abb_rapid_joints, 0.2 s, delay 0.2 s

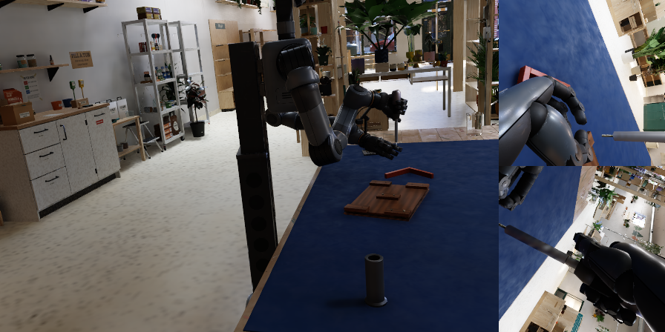R joints 11 14 -62 117 -45 -67 -19, 489 31 273, 84 -43 -33, 43 90 -5, 0, tips 66 96 78, 23 32 78, 6 28 67, -12 25 63. L joints -23 31 -24 120 65 -22 66, 434 81 125, 22 -97 0, -82 -19 53, 0, tips 17 -35 107, 25 -58 109, 6 -44 75, -13 -41 66. Torso joints 728. Base. Camera 38 -1691 576, -10 96 -25, 99 7 -11
T_ROB_R: MoveAbsJ [10.8,14.5,-61.8,116.5,-44.8,-66.7,-19.0], vmax, fine, tool0;
T_ROB_R: g_MoveTo 0.0;
T_ROB_R: Set_thumb [66.0,96.2,78.4];
T_ROB_R: Set_index [23.4,32.4,77.8];
T_ROB_R: Set_middle [5.6,28.0,67.1];
T_ROB_R: Set_ring [-11.8,25.1,62.7];
T_ROB_L: MoveAbsJ [-22.9,30.9,-24.4,119.9,64.5,-21.8,65.9], vmax, fine, tool0;
T_ROB_L: g_MoveTo 0.0;
T_ROB_L: Set_thumb [17.5,-34.5,107.3];
T_ROB_L: Set_index [24.9,-57.6,108.7];
T_ROB_L: Set_middle [5.6,-43.9,74.7];
T_ROB_L: Set_ring [-13.1,-40.5,66.4];
Set_torso [727.6];
Set_base [0.0,0.0,0.0];

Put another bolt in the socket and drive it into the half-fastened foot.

T_ROB_R: MoveAbsJ [8.0,23.0,-55.9,118.3,-41.3,-59.5,-17.5], vmax, fine, tool0;
T_ROB_R: Set_thumb [67.2,95.3,79.1];
T_ROB_R: Set_index [23.5,32.8,70.3];
T_ROB_R: Set_middle [5.6,31.2,59.9];
T_ROB_R: Set_ring [-11.8,29.1,55.8];
T_ROB_L: MoveAbsJ [-26.2,38.7,-16.4,122.9,59.7,-29.0,70.7], vmax, fine, tool0;
T_ROB_L: g_MoveTo 0.3;
T_ROB_L: Set_thumb [20.3,-54.1,97.7];
T_ROB_L: Set_index [23.5,-40.2,98.7];
T_ROB_L: Set_middle [5.6,-44.0,69.4];
T_ROB_L: Set_ring [-13.2,-40.6,61.2];
